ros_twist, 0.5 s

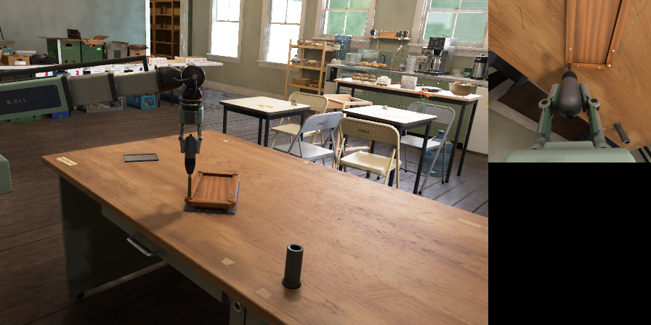R 622 -309 213, 0 0 -100, 74 -67 0, 34. Base. Camera -147 -1303 578, 68 66 -31, 71 -70 6

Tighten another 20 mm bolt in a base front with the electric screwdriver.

twist: {linear: {x: 0.010, y: 0.009, z: 0.040}, angular: {x: 0.00, y: 0.00, z: 0.00}}
gripper: {position: 0.024}
cmd_vel: {linear: {x: 0.000, y: 0.000}, angular: {z: 0.000}}
